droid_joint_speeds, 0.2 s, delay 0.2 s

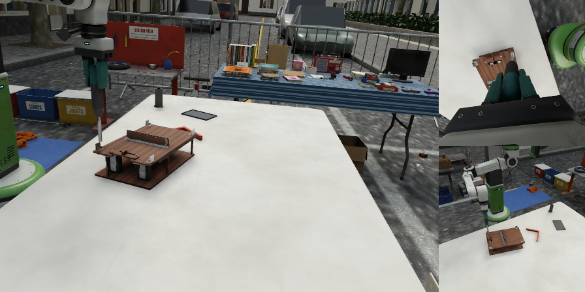R joints 105 80 -92 97 -100 89 100, 601 -380 1042, 1 0 -100, -95 31 0, 32. Torso joints 546. Base. Camera 1051 -1332 1266, -9 93 -36, 99 13 7

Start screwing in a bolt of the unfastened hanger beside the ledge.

[0.19, 0.00, -0.06, 0.45, -0.29, -0.15, 0.27, 1.00, 0.000, 0.000, 0.000, 0.00]
